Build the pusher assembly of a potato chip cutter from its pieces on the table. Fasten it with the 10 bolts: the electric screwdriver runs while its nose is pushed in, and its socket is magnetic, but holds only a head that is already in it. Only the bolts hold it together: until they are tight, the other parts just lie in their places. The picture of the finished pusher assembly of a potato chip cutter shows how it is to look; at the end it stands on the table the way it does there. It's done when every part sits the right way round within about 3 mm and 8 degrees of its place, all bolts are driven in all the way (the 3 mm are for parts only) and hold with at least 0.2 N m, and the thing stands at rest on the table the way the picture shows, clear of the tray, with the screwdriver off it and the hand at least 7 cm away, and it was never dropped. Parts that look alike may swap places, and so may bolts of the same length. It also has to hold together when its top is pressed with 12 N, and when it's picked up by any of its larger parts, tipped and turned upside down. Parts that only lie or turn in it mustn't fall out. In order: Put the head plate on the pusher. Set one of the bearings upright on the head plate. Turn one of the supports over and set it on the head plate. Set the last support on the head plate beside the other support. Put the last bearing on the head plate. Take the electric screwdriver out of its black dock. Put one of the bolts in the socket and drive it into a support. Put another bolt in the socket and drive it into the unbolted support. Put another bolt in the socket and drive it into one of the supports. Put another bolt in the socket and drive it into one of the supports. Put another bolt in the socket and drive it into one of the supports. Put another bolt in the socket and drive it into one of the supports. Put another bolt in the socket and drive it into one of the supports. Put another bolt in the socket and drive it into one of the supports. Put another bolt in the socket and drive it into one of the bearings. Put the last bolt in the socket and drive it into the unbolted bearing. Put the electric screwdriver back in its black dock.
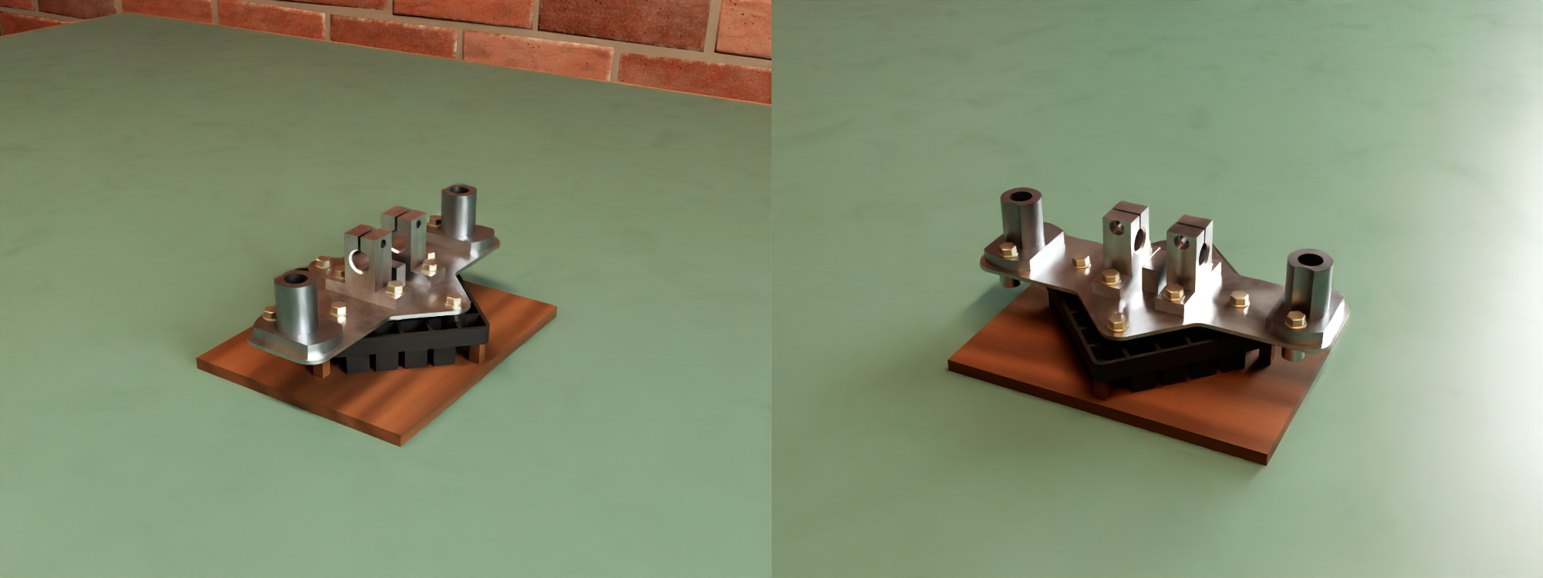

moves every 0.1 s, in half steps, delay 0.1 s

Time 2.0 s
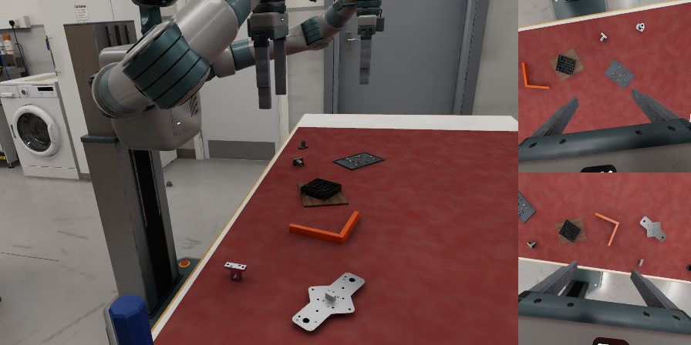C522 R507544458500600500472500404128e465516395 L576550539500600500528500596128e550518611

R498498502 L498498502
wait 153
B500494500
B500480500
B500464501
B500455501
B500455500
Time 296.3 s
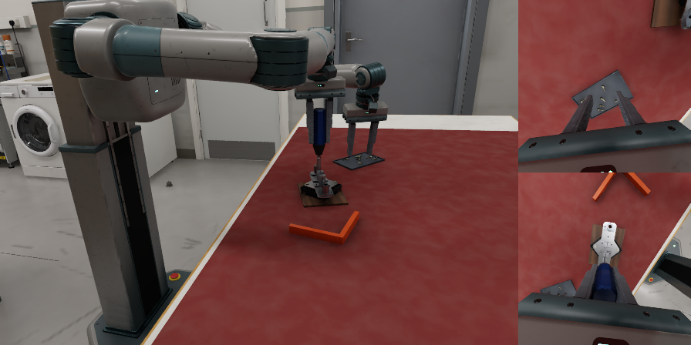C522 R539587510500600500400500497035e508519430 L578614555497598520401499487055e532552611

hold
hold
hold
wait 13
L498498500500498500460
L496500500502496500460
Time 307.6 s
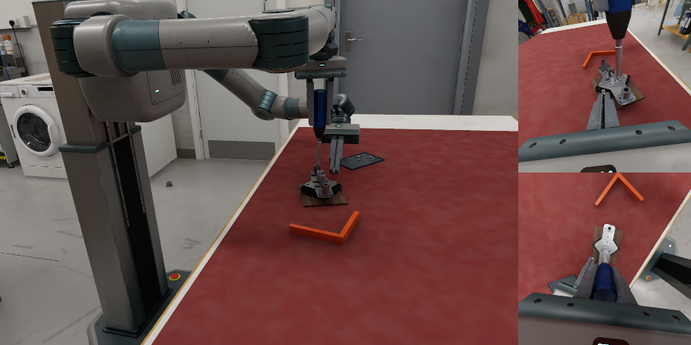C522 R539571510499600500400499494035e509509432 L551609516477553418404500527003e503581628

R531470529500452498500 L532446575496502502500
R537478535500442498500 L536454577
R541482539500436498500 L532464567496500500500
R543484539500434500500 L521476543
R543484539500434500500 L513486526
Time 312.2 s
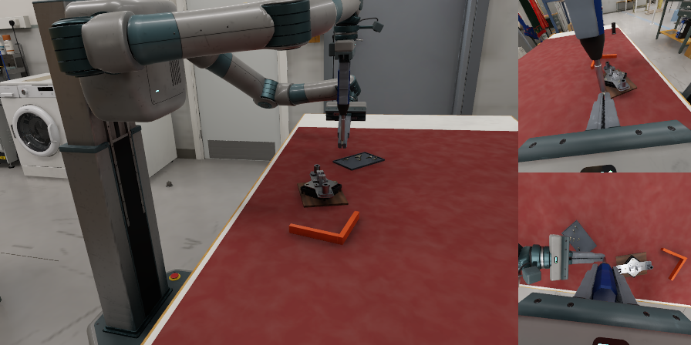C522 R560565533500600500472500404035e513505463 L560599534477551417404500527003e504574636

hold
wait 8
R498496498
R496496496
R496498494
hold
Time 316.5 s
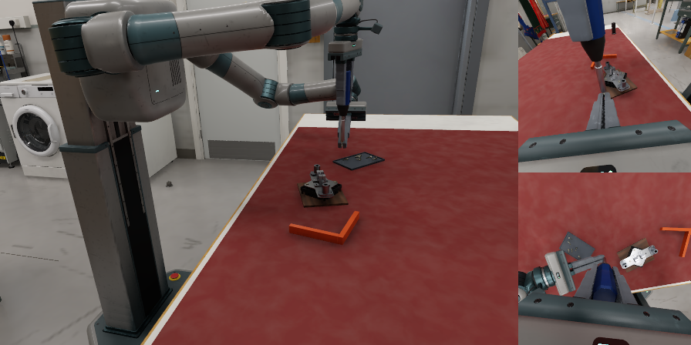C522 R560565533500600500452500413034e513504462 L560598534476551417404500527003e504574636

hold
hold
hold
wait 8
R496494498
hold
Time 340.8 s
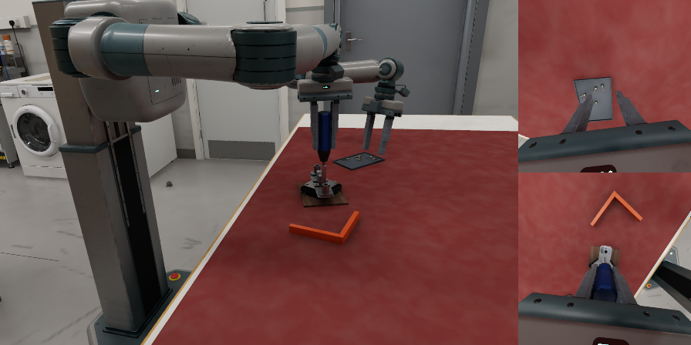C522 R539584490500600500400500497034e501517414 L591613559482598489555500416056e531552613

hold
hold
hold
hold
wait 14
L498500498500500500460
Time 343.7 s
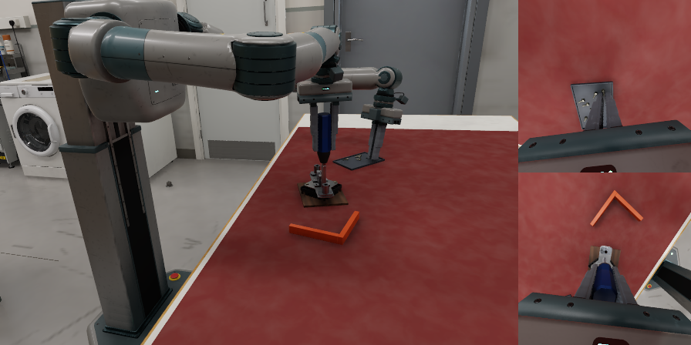C522 R539585490500600500400500497034e501520414 L591620559483598488556500417007e530555613

R496510500 L498504498
L498504500
R498512498
hold
hold
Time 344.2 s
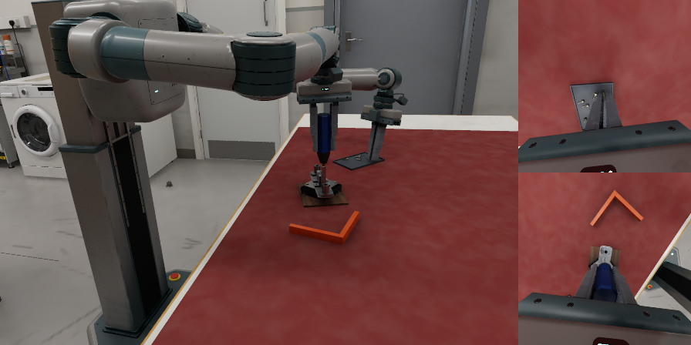C522 R539585490500600500400500497034e501520414 L591621559483598488556500417006e530555613

hold
hold
hold
hold
hold
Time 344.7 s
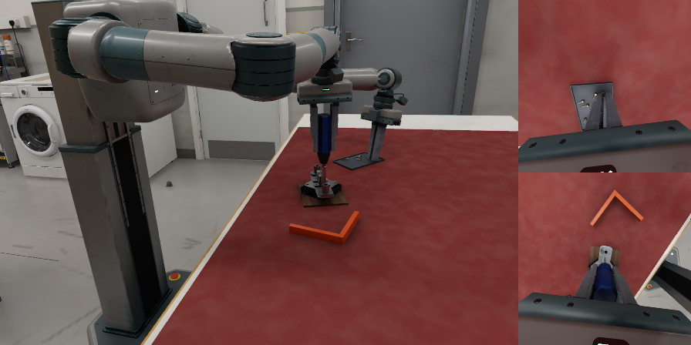C522 R539586490500600500400500497034e501520414 L591621559483598488556500417007e530555613

hold
L498500498
L498500498502500500493
hold
L498500498500500500500
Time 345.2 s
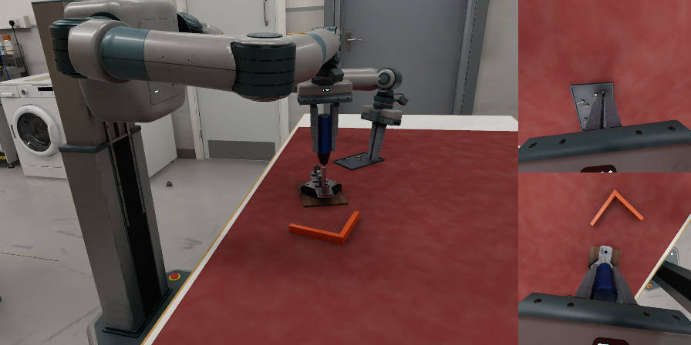C522 R539586490500600500400500497034e501520414 L591621559483598489556500417002e530555612

hold
hold
hold
hold
hold
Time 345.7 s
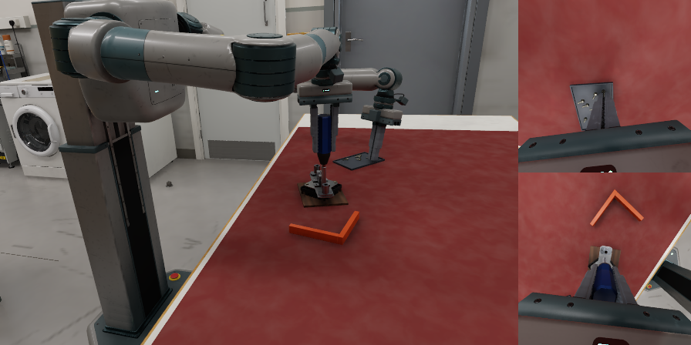C522 R539586490500600500400500497034e501520414 L591621559483598488556500417003e530555612

hold
hold
hold
hold
hold
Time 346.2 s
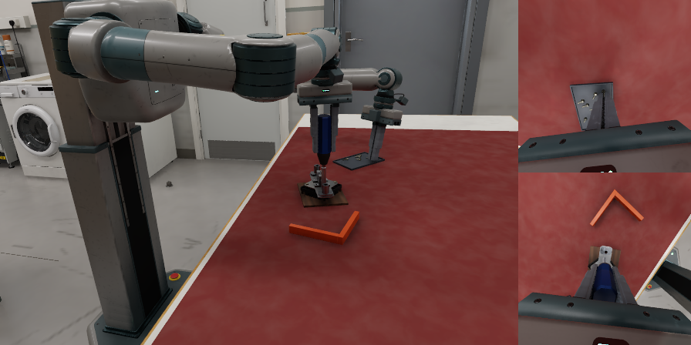C522 R539586490500600500400500497034e501520414 L591621559483598488556500417003e530555612

L498498500
R496506498 L498496500
L496486496500496502500e506488496
R496506500 L494476492500492502500
L488464482500480506500
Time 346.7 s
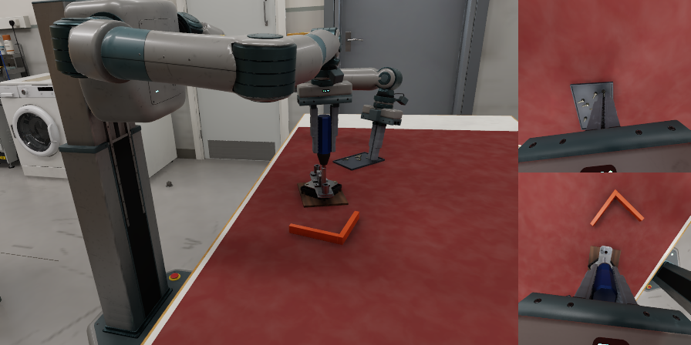C522 R539586490500600500400500497034e501520414 L591619558482598488558500419003e531554613

L481462473500466510500
L479462463502452516500
L475464455503444520500
L473464451503442522500
L471466449505440524500
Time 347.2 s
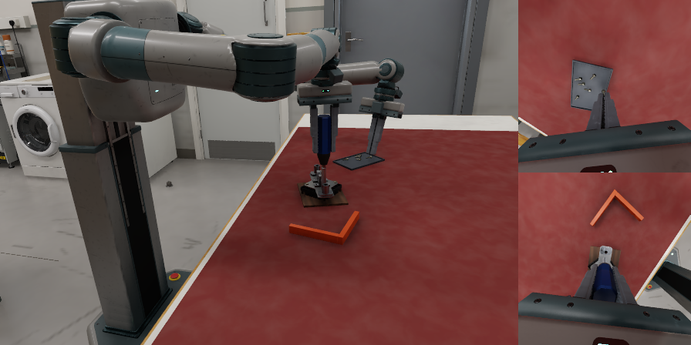C522 R539586490500600500400500497034e501520414 L586611550476595482582510444003e532554610

L473468451505440524500
L473474451507440526500
L471480451507440526500e507500478
L471486451509440528500e508494484
L471490451509442528500
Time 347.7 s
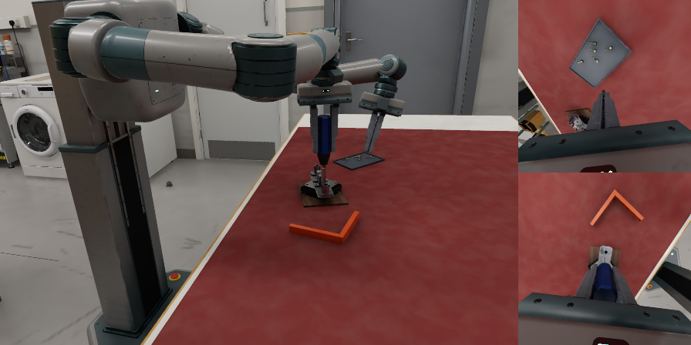C522 R539586490500600500400500497034e501520414 L581606539469591474595529489003e533555606

L471494449509442530500
L471496449511444532500
L473496449511444532500
L473496451513444532500
L473496451513444534500
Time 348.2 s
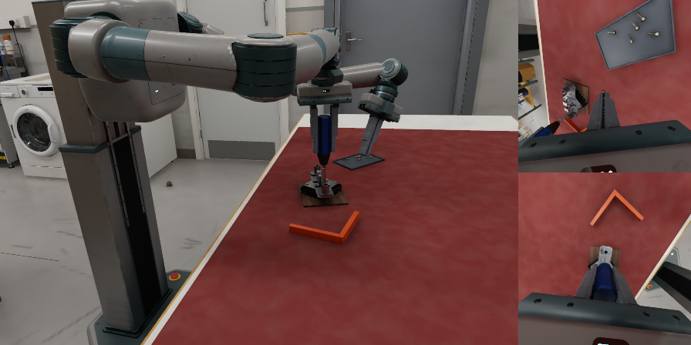C522 R539586490500600500400500497034e501520414 L575606528461585465580550532003e532558602

L471496451515446536500
L471496451515448536500
L471494449517448536500
L473494451517448538500e499510474
L473494451519450537500
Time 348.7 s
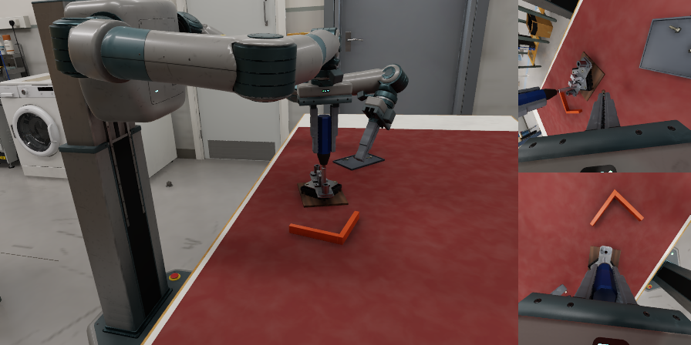C522 R539586490500600500400500497034e501520414 L569605517454578458543561566003e532562596

L471496453519452539500
L473496451519452539500
L473496451521452541500
L473496451521454541500
L471500451523456541500
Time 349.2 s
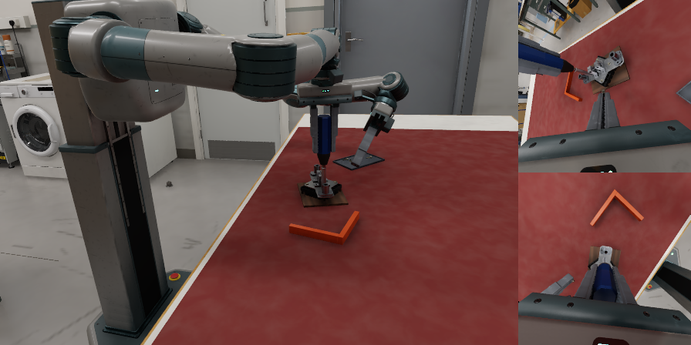C522 R539586490500600500400500497034e501520414 L563604506448570451495555583003e531565591

L471502451523456543500
L473506451523458543500
L475508453523458545500
L473510453525460545500
L473510453525462545500
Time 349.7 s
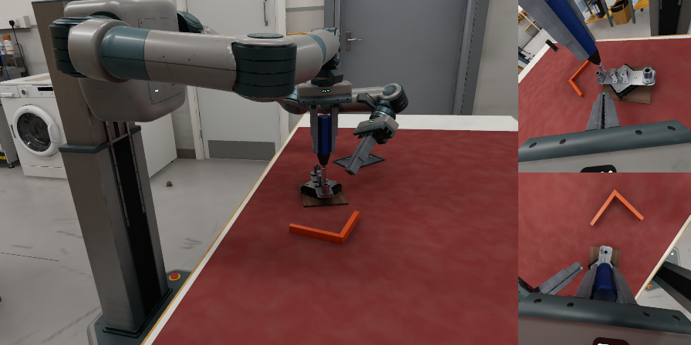C522 R539586490500600500400500497034e501520414 L557606495442560445452529583003e529569584

L473512453525464541500
L475516459521470535500
L477524467515478528500
L479530475508486518500
L484536482
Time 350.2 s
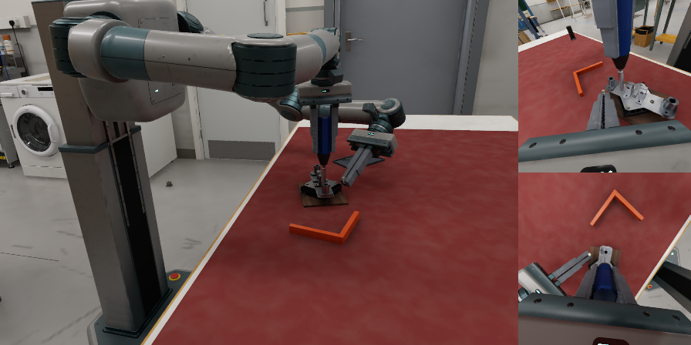C522 R539586490500600500400500497034e501520414 L552611486439553441431502573003e526574579

L486536488502498502500
L488532492502500500500
L492524494
L496518498
L498514500
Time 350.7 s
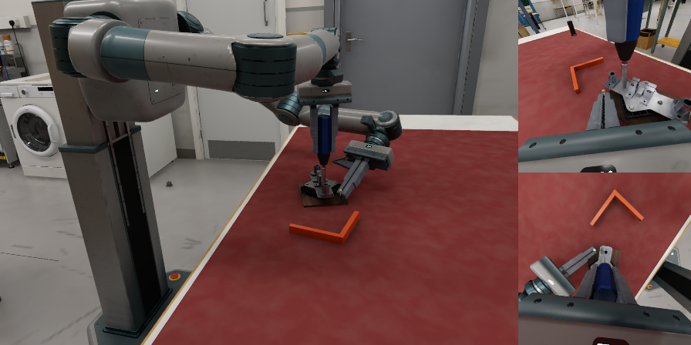C522 R539586490500600500400500497034e501520414 L550618484439553441430500572003e524576577

L500512500
L500508498
L500510498
hold
hold
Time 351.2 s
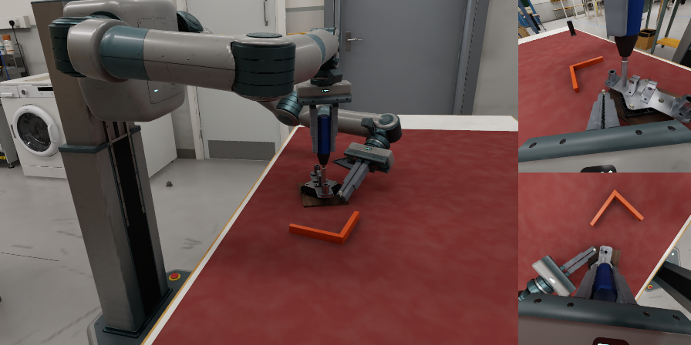C522 R539586490501600500400501497034e501520414 L550618484438552441431500572003e524576576

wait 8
R498504498
R498498498
R498494498
R498490498
R498488498
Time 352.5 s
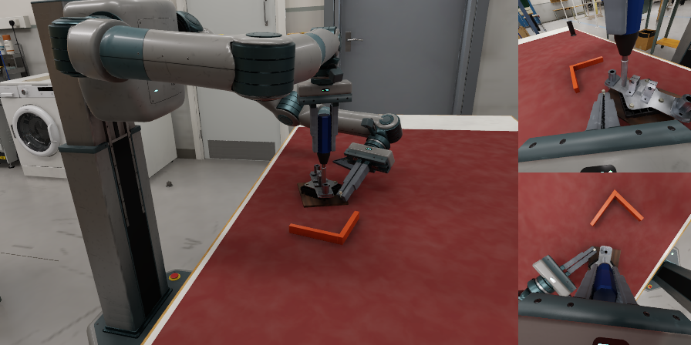C522 R539586490500600500400500497034e501520414 L550618484438552441431500572003e524576576

R498484498
R498482500
R498486500
hold
hold
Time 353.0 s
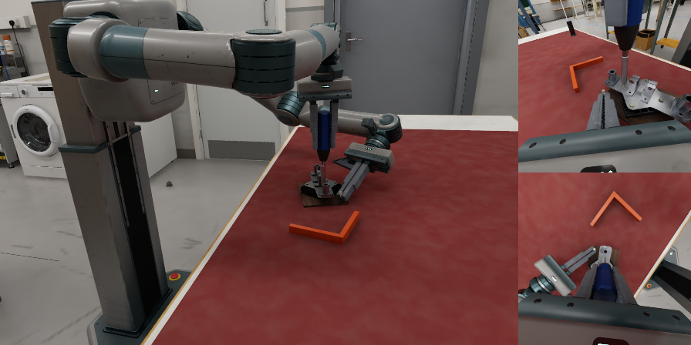C522 R539584490500600500400500497034e501519414 L550618484438552441431500572003e524576576

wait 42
R500494498 L498508500
R498490498 L498506500
R498480500 L500498500
R498468500 L500486500e508490504
R498456500 L504470502
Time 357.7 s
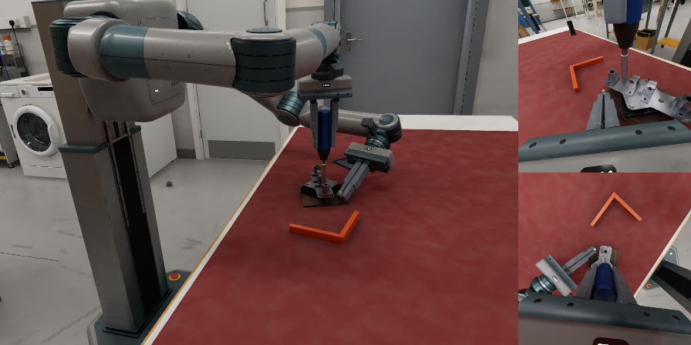C522 R539582490500600500400500498034e501517414 L550618484439553441431500572003e524576577

R498446500 L506454508
R498442506500496500500 L509448522500496500500
R502444512500490500500 L511448536498492500500
R513454526500480500500 L513452554498486500500
R521466539500466500500 L514458574496478502500
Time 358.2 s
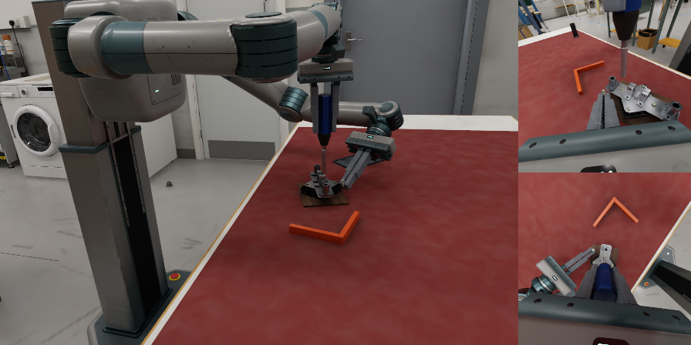C522 R540571491500600500400500494034e502511416 L552609489442553439428501570003e525574585

R530474555500454500500 L512466590494472502500
R534482563500446498500 L513472600492468504500
R536484569500444498500 L513478602490468504500
R536486567500442498500 L513482602490468506500
R538486567500442498500 L513484602488468506500
